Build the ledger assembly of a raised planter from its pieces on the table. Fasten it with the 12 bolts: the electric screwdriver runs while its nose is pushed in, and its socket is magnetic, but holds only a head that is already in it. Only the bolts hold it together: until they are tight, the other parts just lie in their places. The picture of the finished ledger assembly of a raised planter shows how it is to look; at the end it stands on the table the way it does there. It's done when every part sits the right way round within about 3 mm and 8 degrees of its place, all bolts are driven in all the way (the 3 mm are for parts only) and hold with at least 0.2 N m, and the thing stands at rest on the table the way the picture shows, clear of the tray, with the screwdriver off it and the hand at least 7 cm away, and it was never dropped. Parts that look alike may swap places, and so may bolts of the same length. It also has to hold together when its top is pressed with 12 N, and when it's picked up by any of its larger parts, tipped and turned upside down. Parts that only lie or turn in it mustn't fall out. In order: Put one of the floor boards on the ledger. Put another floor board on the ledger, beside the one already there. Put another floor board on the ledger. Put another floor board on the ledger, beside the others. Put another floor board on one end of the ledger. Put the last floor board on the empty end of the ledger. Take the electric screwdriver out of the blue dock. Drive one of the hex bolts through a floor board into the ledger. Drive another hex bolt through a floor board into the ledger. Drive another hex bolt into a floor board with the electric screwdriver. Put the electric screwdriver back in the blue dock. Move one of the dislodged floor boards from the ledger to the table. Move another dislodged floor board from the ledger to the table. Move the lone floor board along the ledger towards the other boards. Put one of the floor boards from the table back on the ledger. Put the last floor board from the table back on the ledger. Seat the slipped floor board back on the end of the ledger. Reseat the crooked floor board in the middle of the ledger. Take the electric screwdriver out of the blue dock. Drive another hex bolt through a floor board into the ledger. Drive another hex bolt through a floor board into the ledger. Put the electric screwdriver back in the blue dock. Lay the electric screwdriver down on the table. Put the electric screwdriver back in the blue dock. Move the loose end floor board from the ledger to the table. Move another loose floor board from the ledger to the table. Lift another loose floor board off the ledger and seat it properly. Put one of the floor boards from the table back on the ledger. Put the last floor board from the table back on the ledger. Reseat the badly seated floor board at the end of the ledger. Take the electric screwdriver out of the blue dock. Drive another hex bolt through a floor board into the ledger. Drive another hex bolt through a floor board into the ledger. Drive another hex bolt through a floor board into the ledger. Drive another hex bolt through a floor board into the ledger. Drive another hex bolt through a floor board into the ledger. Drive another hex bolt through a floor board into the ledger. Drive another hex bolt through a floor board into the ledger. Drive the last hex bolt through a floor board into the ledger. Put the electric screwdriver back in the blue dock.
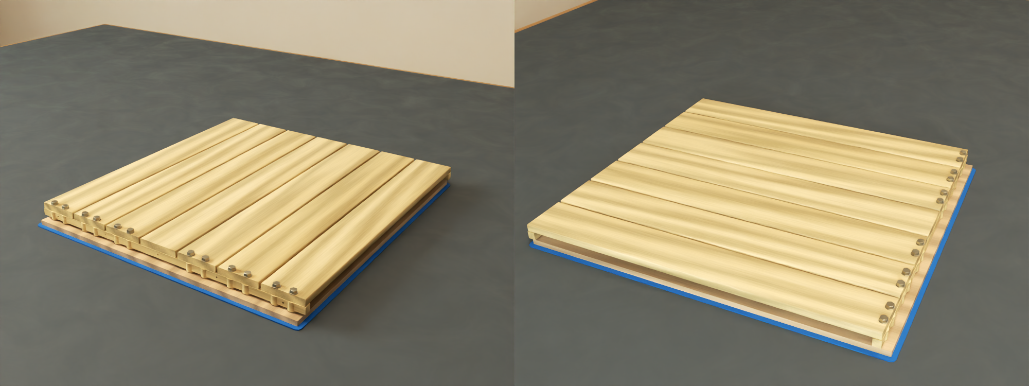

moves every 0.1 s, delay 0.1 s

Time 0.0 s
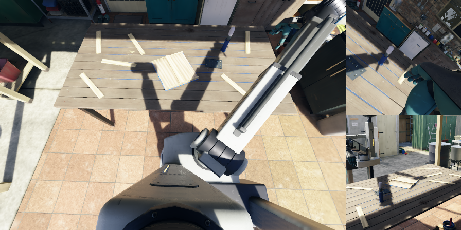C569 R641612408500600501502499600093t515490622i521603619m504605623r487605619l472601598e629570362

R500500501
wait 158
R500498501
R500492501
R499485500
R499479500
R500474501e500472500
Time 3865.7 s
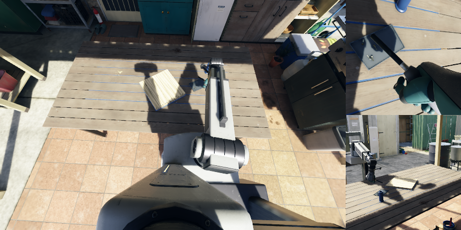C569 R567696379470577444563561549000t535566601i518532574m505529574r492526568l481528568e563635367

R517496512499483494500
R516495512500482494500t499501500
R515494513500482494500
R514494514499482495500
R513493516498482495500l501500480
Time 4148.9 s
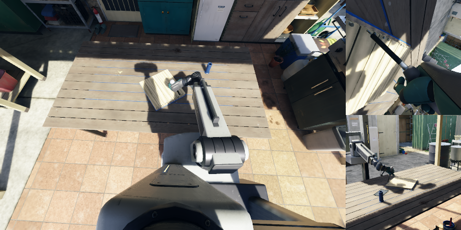C569 R492689388431533564447538424000t535565602i518532574m505529574r492526568l480528568e541650353

R499500501
R499500501
R503498500500500503500l501501482
R510494499500500509500
R516491500500500514500
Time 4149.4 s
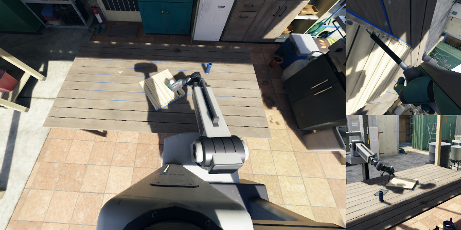C569 R493689388430530564446537424000t535565602i518532574m505529574r492526568l480528568e543652353

R519490500501500517500t499502498
R520492500501500516500
R520494500501500515500l502501482
R515496500500500511500t499502499
R508498500
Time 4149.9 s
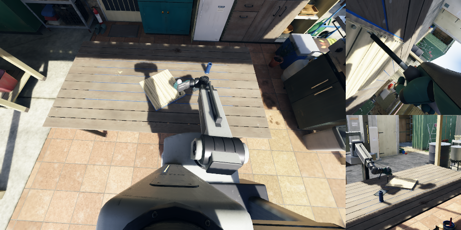C569 R502684387424508565438521425000t535566601i518532574m505529574r492526568l480527568e555660353

R502501500500500501500
Rt499502500
hold
hold
Rr500501487
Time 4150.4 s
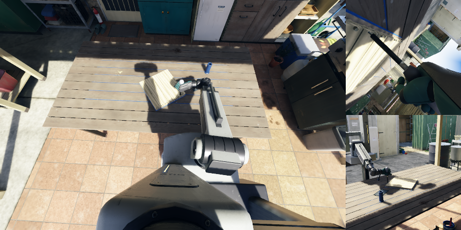C569 R503684387424505565437519425000t535565602i518532574m505529574r492526568l480528568e555661353

hold
hold
hold
Rt499503498
hold
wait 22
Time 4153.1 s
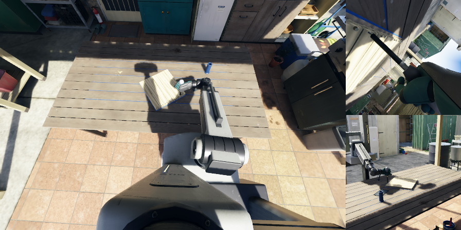C569 R503684387424505565437520425000t535565602i518532574m505529574r492526568l480528568e555661353

hold
hold
Rr499502487
hold
hold
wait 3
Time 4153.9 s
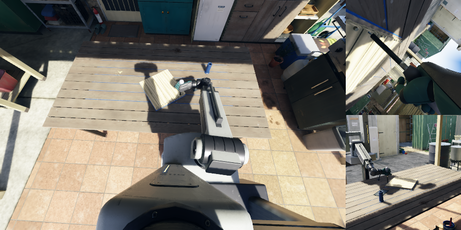C569 R503684387424505565437520425000t535565602i518532574m505529574r491526568l480528568e555661353

hold
hold
Rr500502487
hold
hold
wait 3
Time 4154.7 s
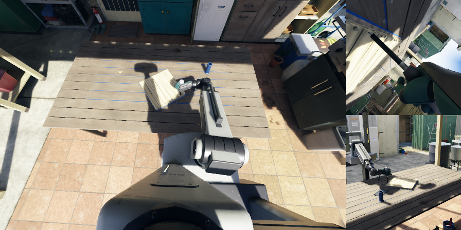C569 R503684387424505565437520425000t535565602i518532574m505529574r492526568l480528568e555661353

R501501501
R500502501t498503498
R500502501
R501501501
R502501501l502501481
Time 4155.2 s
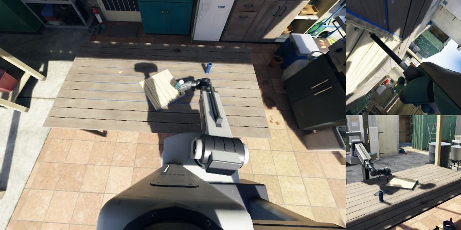C569 R503685387424505565437519425000t535566601i518532574m505529574r492526568l480528568e555662353

R501502500t499502499
R500502501
R499503502
hold
R500503501
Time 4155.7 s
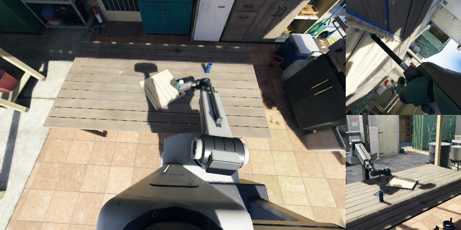C569 R503685388424506565437519424000t535566601i518532574m505529574r492526568l480527568e555662354

R500503501
R500503501
Rl502501482
R501503501
hold
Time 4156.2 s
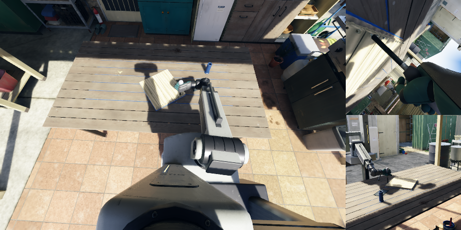C569 R502686387424507565438520424000t535565602i518532574m505529574r491526568l480527568e555662354

hold
hold
hold
hold
R502502501r501501487
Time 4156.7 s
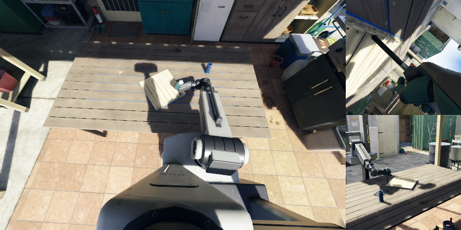C569 R502686387424507565438520424000t535565602i518532574m505529574r491526568l480527568e555662354

hold
R501502501
hold
R501503501
hold
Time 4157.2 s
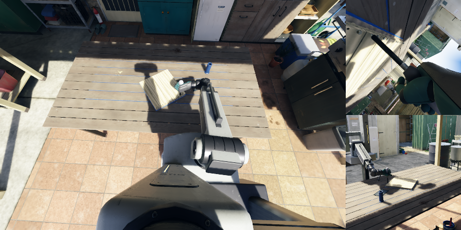C569 R503686387424507565438520424000t535565602i518532574m505529574r492526568l480527568e555663354

Rr500501487
hold
R500503501
Rt499502500
hold
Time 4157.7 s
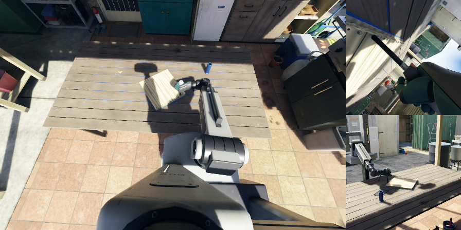C569 R502687387424507565438520424000t535565602i518532574m505529574r492526568l480527568e555663354

hold
hold
Rt499502498
hold
hold
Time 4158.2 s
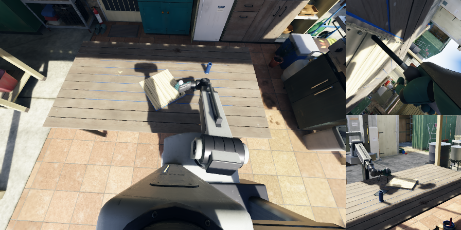C569 R502687387424507565438520424000t535565602i518532574m505529574r492526568l480527568e555663354

hold
R501503501t499502499r500501487l501501482
hold
hold
R501503501l502501482
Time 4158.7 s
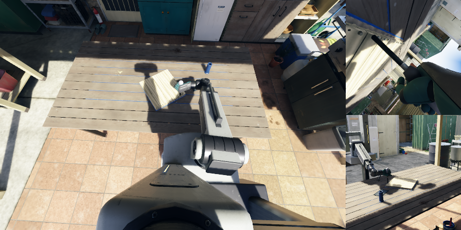C569 R502687387424507565438520424000t535565602i518532574m505529574r492526568l480527568e555663354

Rt499503499
R501503501
hold
R502503502
hold
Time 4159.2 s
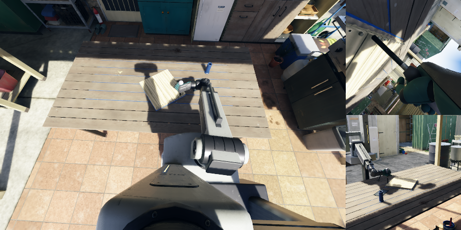C569 R503687388424507565438520424000t535565602i518532574m505529574r492526568l480527568e555663354

R501503501t498503498
R500503501
hold
Rl503501481
Rr500501487
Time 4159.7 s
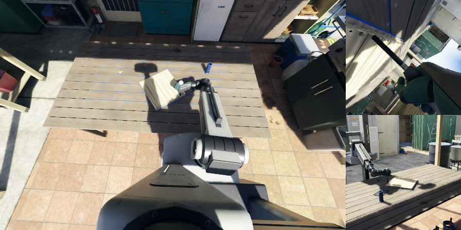C569 R503687388424507564438519424000t535566602i518532574m505529574r492526568l480528568e555663354

Rt499502498
Rl502501481
R501503501
Rt499502499
R501503501
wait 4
Rt499502500l502501481
hold
hold
Rt499502499
R501502501
R501500500t499502498
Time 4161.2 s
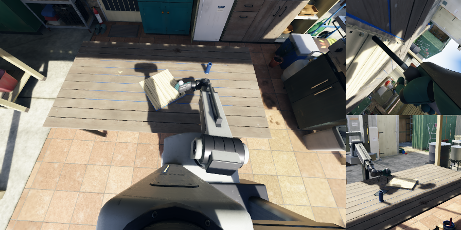C569 R503688388424507565438519424000t535565602i518532574m505529574r491526569l480528568e555663354

R501499500
R502498501
R502497501
R502496501
R502494501r500501486l502501480
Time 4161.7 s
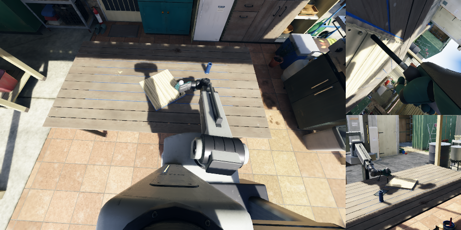C569 R503686387424506565437519425000t535565601i518532574m505529574r492526569l480528568e555663354

R501494501
R500496501
R500498500
R501499500
hold
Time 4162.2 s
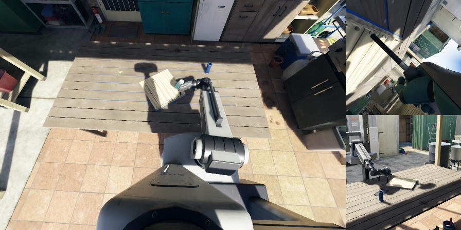C569 R503684387424506565437520425000t535565601i518532574m505529574r492526568l480528568e555661353

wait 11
Rt499502500
hold
hold
hold
hold
Rt498502498
Rl501501479
hold
Rt499502499
hold
Rl502501479
hold
hold
hold
hold
hold
hold
hold
Rr499501486
hold
hold
hold
hold
Rr500501486
hold
hold
hold
hold
Rt499503499
hold
R500499500
R497497496503497496500
R493494492506493493500l502501479
R491495489509490491500
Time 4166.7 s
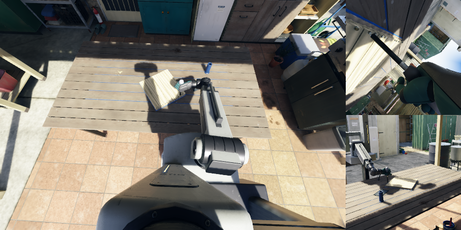C569 R501683385421506561442526423000t535565602i518532574m505529574r492526568l480527568e554658353

R491498487510488491500
R492500485510487491500
R494502484509487490500
R496503484509487491500t498502498
R497503485509487491500
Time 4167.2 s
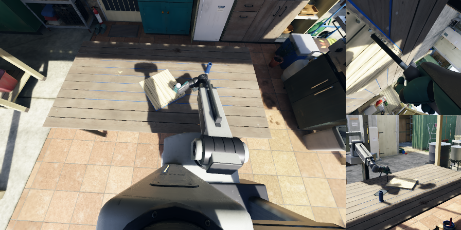C569 R497683377411510545465548419000t535565602i518532574m505529574r492526568l480527568e549652352

R499504487509486492500r500502487
R501504488509485492500
R502505487509485492500t499502499
R503505486508485493500
R506506486507484493500
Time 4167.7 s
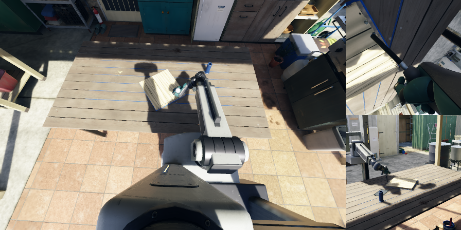C569 R497686368404517522494565424000t535566601i518532574m505529574r492526568l480528568e545648353

R508506487507484493500
R509506488508484493500
R510506489507484494500
R511505490506484494500
R513505491506483494500t499501500
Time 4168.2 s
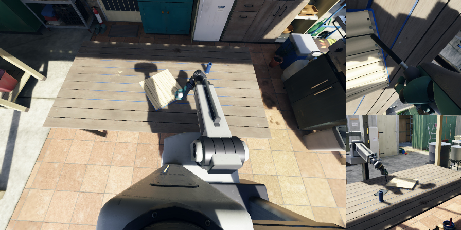C569 R502690360404527494525575438000t535566601i518532574m505529574r492526568l480528568e543646353

R515505492506482495500
R516504492505483495500
R517504494505483495500
R519504495505482495500
R520503497505481496500
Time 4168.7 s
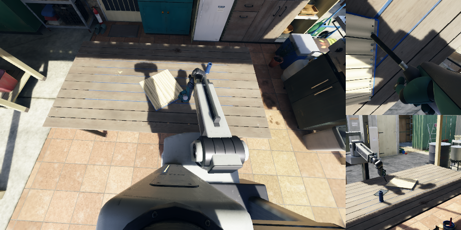C569 R510693355412536469546577456000t535565602i518532574m505529574r492526568l480528568e542644356

R521503497504482496500t499502499
R521504499503482496500
R522505502503482497500
R523504504503481497500
R523503505503481497500
